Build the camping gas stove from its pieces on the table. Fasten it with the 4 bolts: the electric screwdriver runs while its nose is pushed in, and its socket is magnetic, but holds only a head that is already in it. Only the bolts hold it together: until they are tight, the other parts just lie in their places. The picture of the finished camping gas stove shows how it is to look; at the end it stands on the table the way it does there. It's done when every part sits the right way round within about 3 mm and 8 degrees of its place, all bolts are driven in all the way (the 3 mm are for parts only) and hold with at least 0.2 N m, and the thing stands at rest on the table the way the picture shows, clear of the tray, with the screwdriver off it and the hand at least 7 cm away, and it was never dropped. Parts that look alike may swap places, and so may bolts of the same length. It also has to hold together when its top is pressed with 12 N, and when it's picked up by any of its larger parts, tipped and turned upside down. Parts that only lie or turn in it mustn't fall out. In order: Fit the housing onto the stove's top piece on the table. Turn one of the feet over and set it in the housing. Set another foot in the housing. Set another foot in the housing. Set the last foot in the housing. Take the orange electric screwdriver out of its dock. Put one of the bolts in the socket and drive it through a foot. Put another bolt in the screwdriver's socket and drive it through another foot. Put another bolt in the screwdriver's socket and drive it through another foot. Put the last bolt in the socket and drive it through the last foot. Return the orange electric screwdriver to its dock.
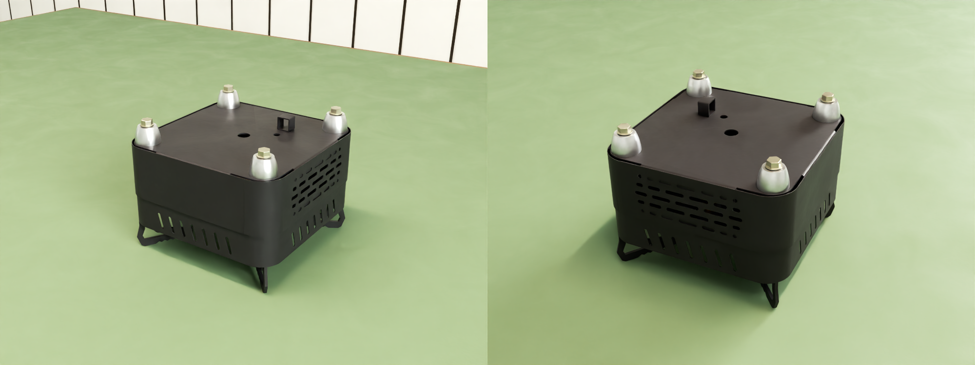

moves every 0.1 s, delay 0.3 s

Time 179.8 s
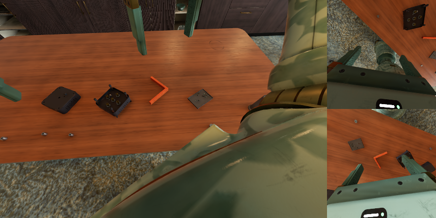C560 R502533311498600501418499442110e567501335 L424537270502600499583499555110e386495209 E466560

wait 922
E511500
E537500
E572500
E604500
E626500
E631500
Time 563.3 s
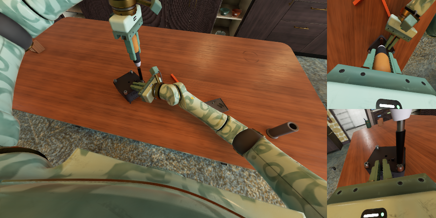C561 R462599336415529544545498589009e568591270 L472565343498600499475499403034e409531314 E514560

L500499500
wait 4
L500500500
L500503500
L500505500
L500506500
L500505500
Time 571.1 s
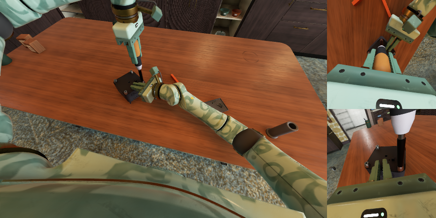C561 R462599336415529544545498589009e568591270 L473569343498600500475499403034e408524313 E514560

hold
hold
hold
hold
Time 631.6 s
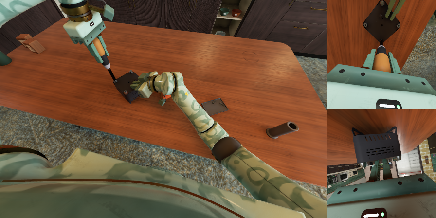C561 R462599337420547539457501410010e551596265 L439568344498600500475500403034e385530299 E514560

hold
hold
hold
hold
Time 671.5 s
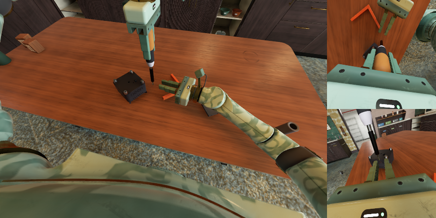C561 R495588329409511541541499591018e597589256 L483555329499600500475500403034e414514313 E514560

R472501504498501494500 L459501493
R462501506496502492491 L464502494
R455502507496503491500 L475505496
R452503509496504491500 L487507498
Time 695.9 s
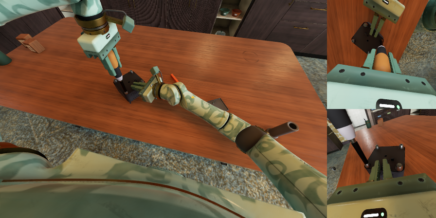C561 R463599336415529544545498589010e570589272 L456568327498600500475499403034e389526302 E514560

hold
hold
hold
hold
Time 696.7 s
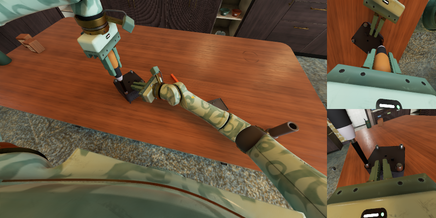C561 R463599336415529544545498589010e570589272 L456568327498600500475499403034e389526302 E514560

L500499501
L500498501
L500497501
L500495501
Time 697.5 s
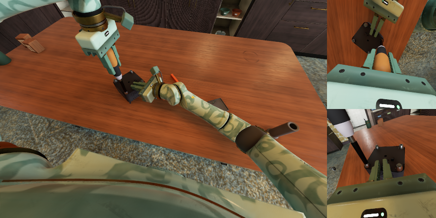C561 R463599336415529544545498589010e570589271 L456565327498600499475499403034e390524301 E514560

R501494500 L501490500
R501486500
R514485499502499493500
R532492498504498484500
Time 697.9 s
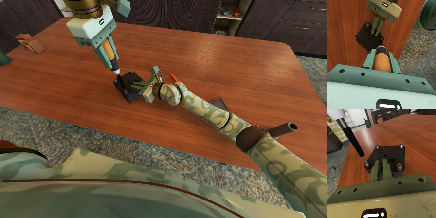C561 R463598336415530543545498589010e570588271 L456560327498600500475499403034e390521301 E514560

R546500497506496477500
R551506496507494473500
R553509495506492472500
R554510495505492472500
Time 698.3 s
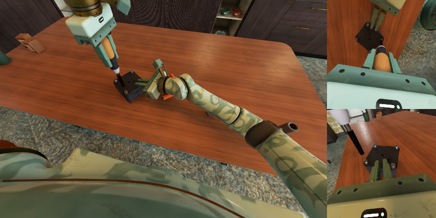C561 R474594336421544543541485590010e580581275 L456559327498600500475499403034e391521301 E514560

R555511496505491472500
R555511497504489472500
R556510497502488472500
R557508497501488472500
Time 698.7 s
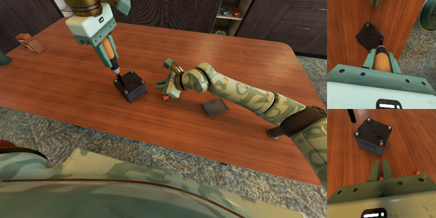C561 R493598334436565541524466591010e592568277 L456560327498600500475499403034e390521301 E514560

R557507496501487473500
R557507494500486473500
R557508494498486473500
R557508494497486474500
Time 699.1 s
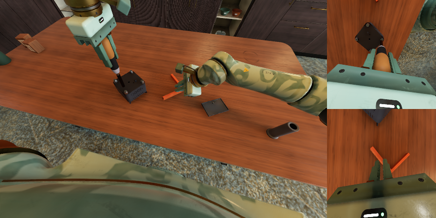C561 R519602334462585535490458590010e603549277 L456560327498600500475499403034e390521301 E514560

R556507494496485474500
R557506494495485474500
R554504494493486476500
R550503494493487478500
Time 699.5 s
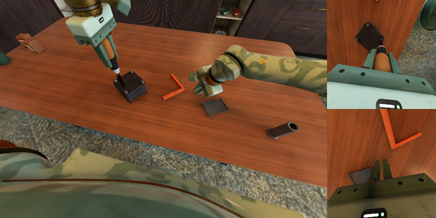C561 R543605332489595528458470585010e607537276 L456560327498600500475499403034e390521301 E514560

R540502495494489482500
R529502496495492487500
R516501498497496493500
hold
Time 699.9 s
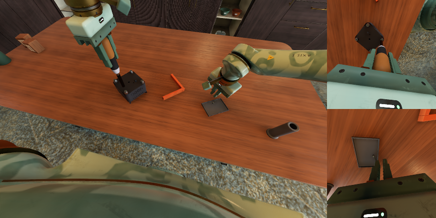C561 R563607330514597521436493577010e607528275 L456560327498600500475499403034e390521301 E514560

hold
R500499499500500499500
hold
hold
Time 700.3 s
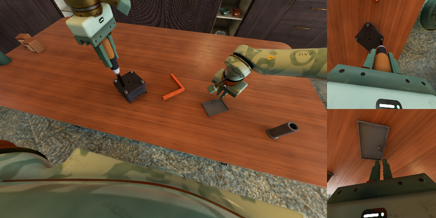C561 R567607329519596519433499575010e607527275 L456560327498600500475499403034e390521301 E514560

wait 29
R500501499500500501500
R499505499498500503500
R498511499495500505500
R497517498493500508500
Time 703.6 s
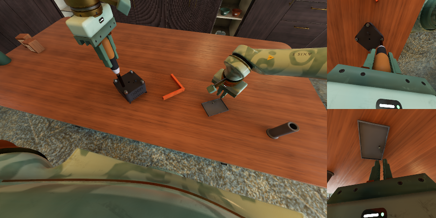C561 R567608329520596519433499575010e607527275 L456560327498600500475499403034e390521301 E514560

R497521497492500510500
R498519498493500509500
R498516498496500506500
R499512499
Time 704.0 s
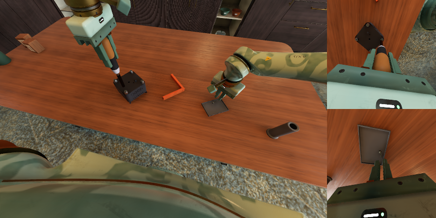C561 R566614329509599510434499575010e607533275 L456560327498600500475499403034e390521301 E514560

R500507498
R501503498500500500500
R502500497
R503500496
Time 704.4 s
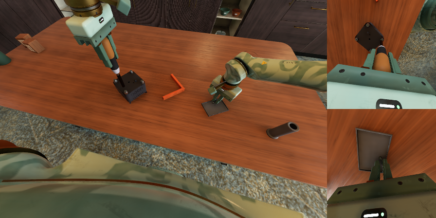C561 R565620328504600506434498575010e607537275 L456560327498600500475499403034e390521301 E514560

R503501495
R503500496
R502501497
R501502498
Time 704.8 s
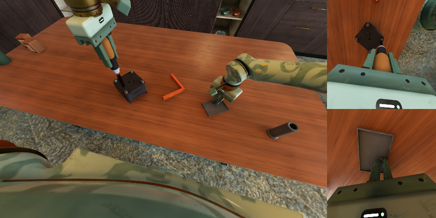C561 R566620327504600506434498575010e608537275 L456560327498600500475499403034e390521301 E514560

R501503498
hold
R500502499
R500500500500500500490
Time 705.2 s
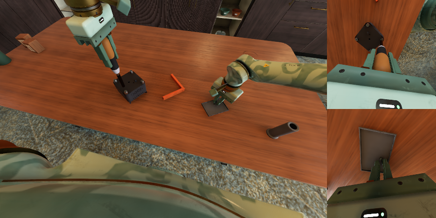C561 R567620327504600506434498575010e609537274 L456560327498600500475499403034e390521301 E514560

hold
hold
hold
hold
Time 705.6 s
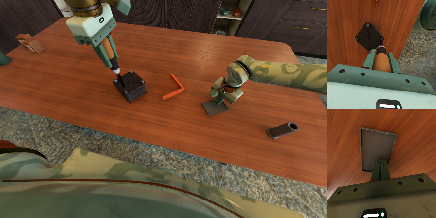C561 R567621327504600506434498575003e609537274 L456560327498600500475499403034e390521301 E514560

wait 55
R499495500 L504498500
R498488500500500501500 L511496500
R489480500502504506500 L522494501
R477476500504510513500 L531492502
R466478501506514519500 L539490503
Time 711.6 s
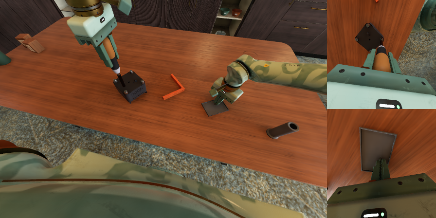C561 R567619327504600506434498575003e609537274 L457559327498600500475499403034e391521301 E514560

R459483502507517524500 L543489504
R456486501506518527500 L544489504
R455486501504518529500 L545490504
R455486502503517529500 L543490504
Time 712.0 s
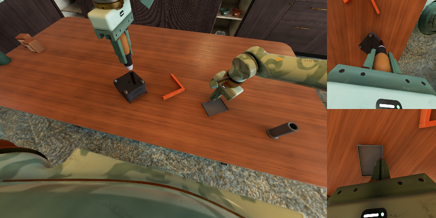C561 R556611327485598513448481583003e612536271 L471556329498600499475499403034e401517307 E514560

R455486503501516530500 L540490504
R455486503500515530500 L531492504
R457485503499514531500 L521494502
R456484503498513531500e494532493 L510496501
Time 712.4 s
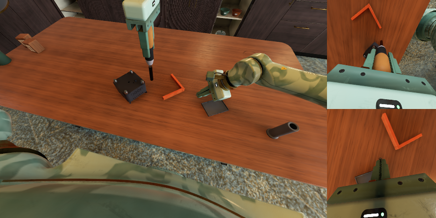C561 R537605328453585525482463591003e616546266 L489553331497600499475499403034e418512314 E514560

R457483503496512532500
R457483502495510532500 L500498499
R459483501495508532500 L500499499
R461483499495506531500
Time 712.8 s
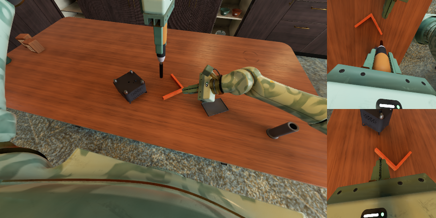C561 R517598329425556535520468593003e613563263 L497551332498600500475499403034e428510315 E514560

R464484498494505529500
R472488499495504523500
R480492499497502516500
R489495499499501509500
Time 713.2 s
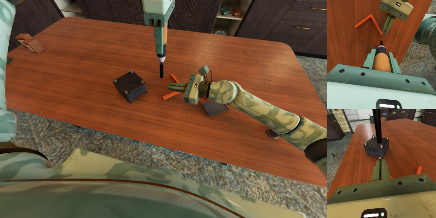C561 R501591329411523539538490592003e605579260 L497551332498600500475499403034e428510315 E514560

hold
hold
hold
hold
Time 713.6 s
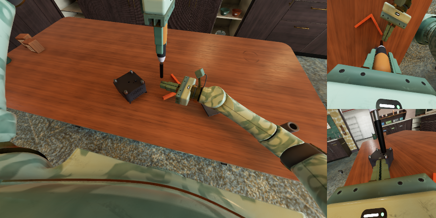C561 R496589329409511540541498591003e599587258 L497551332498600500475499403034e428510315 E514560

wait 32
L499500493
L499502487
L499503488
L500504494
L500504499
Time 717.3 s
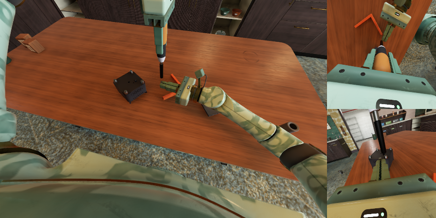C561 R496589329409511540540498591003e599587258 L497551331498600500475499403034e427510315 E514560

L500503500
L500503499
L500504498
L500504498
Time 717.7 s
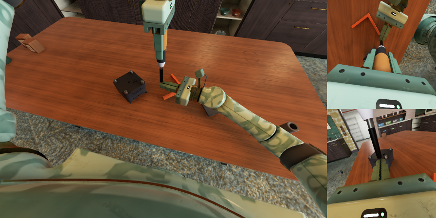C561 R496589329409511540540498591003e599587258 L497554329498600500475499403034e426511315 E514560

R500497500500500501500 L500505499
L500505499
hold
L499500498
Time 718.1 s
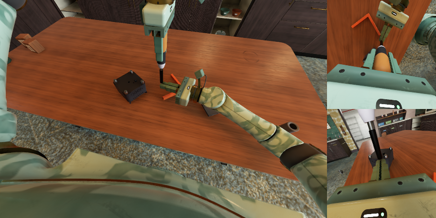C561 R496589329409511540540499591003e599587258 L497555328498600500475500403034e426512316 E514560

L499497499
hold
hold
hold
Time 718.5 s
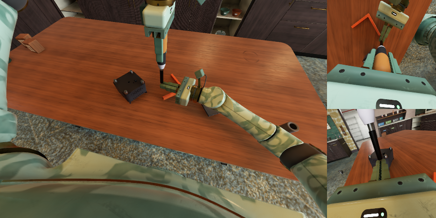C561 R496589329409511540540499591001e599587258 L497555328499600500475500403034e426512316 E514560

R500499499
hold
hold
hold
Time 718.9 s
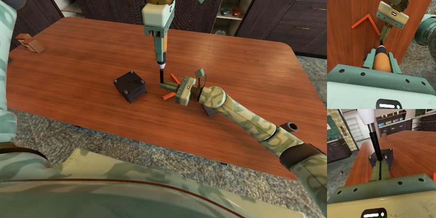C561 R496589329409511540540499591003e599587258 L497555328499600500475500403034e426512316 E514560

L500498499
L500497499
hold
hold
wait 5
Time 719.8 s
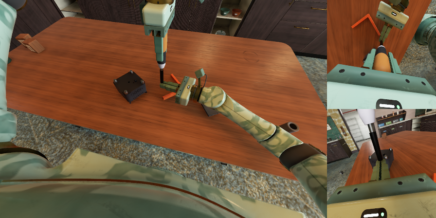C561 R496589329409510540540499591003e599587258 L497555328499600500475500403034e426511315 E514560

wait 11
R500500499500500500515
hold
hold
hold
L496498501
L488498504
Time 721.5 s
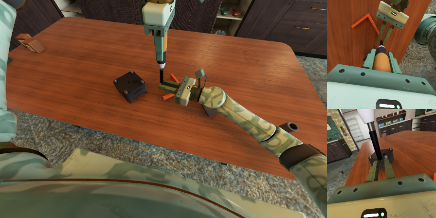C561 R496589329409510540540499591018e599587257 L497555328498600500475499403034e427511315 E514560

L478499511
L470499521
L464499530
L462500533500500500500
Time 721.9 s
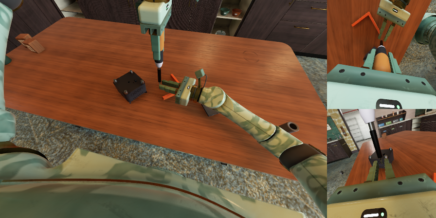C561 R496589329409510540540499591018e599587258 L493554330498600500475499403034e424511315 E514560

R496500500500500499503 L460500533
R488500501499501498500 L459500533
R478500503498501495493 L461500533
R468500505497501493500 L465500531
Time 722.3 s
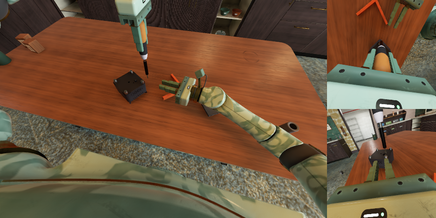C561 R495589329409511540540499591020e599587258 L476555344499600499475499403034e413516313 E514560

R461501506496502492497 L471502526
R456502507496503491500 L481506516
R456505508496504491500 L491508507
R462511508497503493500
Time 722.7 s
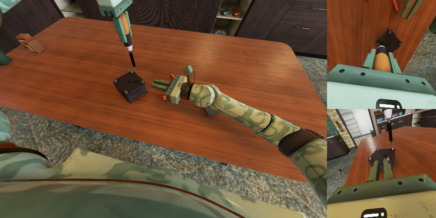C561 R485589331411518541541499591010e596581266 L463556355499600499475499403034e408519312 E514560

R470516508498502496500 L500500500
R480518507
R487517505
R494513503
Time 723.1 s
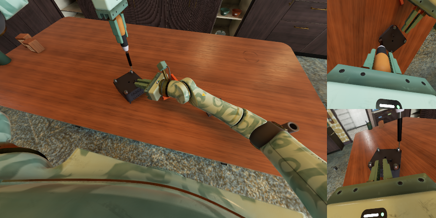C561 R467594335415530543545498590010e576584273 L459558359498600500475499403034e407521312 E514560

R498509501
R500507499
R500507499
hold
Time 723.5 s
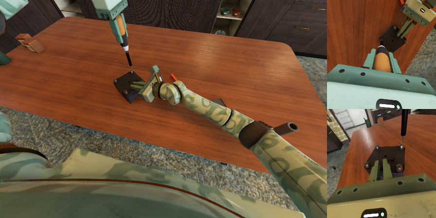C561 R463599336415530543545498589010e571585274 L459558359498600500475499403034e407521312 E514560

R501508500
hold
hold
hold
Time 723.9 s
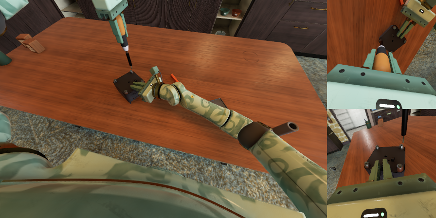C561 R462599336415528544545498589010e571586274 L459558359498600500475499403034e407522312 E514560

hold
hold
hold
hold
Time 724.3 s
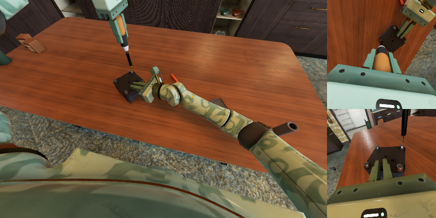C561 R462599336415528544545498589010e571586274 L459558359498600500475499403034e407522312 E514560

hold
hold
hold
hold
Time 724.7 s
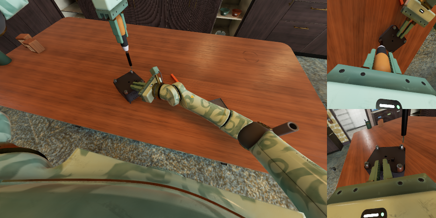C561 R462599336415528544545498589010e571586274 L459558359498600500475499403034e407522312 E514560

hold
hold
hold
hold
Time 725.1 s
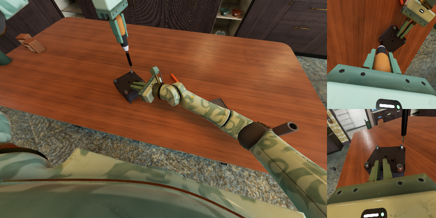C561 R462599336415528544545498589010e571586274 L459558359498600500475499403034e407521312 E514560

hold
hold
hold
hold
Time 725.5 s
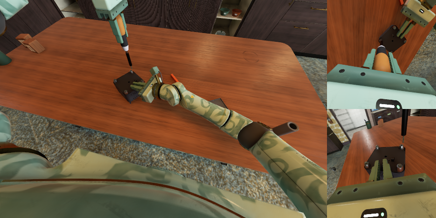C561 R462599336415528544545498589010e571586274 L459558359498600500475499403034e407521312 E514560

hold
hold
hold
hold
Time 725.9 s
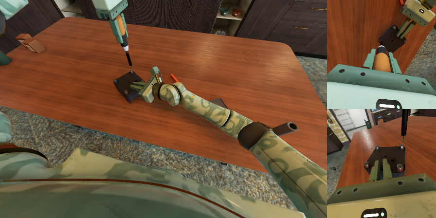C561 R462599336415528544545498589010e571586274 L459558359498600500475499403034e407521312 E514560

hold
hold
hold
hold
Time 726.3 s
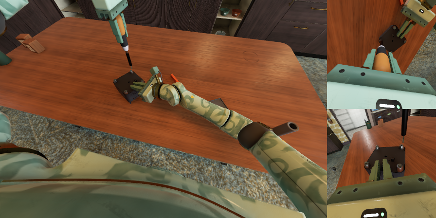C561 R462599336415528544545498589010e571586274 L459558359498600500475499403034e407521312 E514560

hold
hold
hold
hold
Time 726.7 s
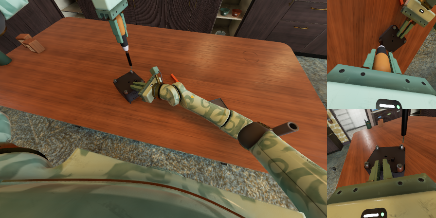C561 R462599336415528544545498589010e571586274 L459558359498600500475499403034e407521312 E514560

hold
hold
hold
hold
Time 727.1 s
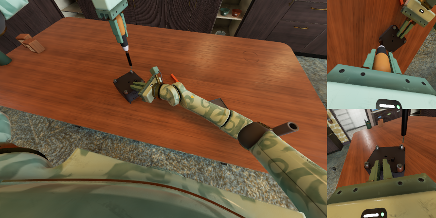C561 R462599336415528544545498589010e571586274 L459558359498600500475499403034e407521312 E514560

hold
hold
hold
hold
